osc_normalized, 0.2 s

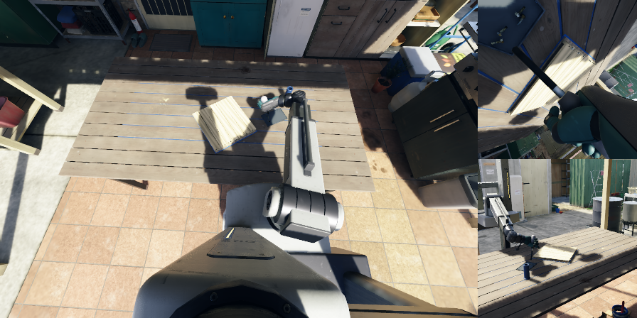R 673 84 152, 73 67 -11, -62 60 -51, 0, tips 35 65 102, 18 32 74, 5 29 74, -8 26 68, -19 27 68. Base. Camera 10 173 884, 36 1 -93, 3 -100 0

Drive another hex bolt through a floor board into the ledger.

[0.079, -0.085, -0.011, 0.145, 0.077, -0.157, 1.00, 0.000, 0.000, 0.000, 0.000, 0.000, 0.000, 0.000, 0.000, 0.000, 0.000, 0.000, 0.000, 0.004, -0.005, 0.006, 0.000, 0.000, 0.000]
